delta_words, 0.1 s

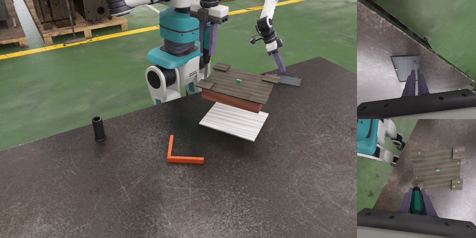R 105 480 1077, 2 100 2, 77 0 -64, 27. L 539 758 1468, 47 87 -14, 30 0 95, 8. Base. Camera 802, 0 59 81, 100 0 0

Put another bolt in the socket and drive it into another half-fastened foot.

R right 0 tipaway 0 close 27 L right 0 open 1 B500500500
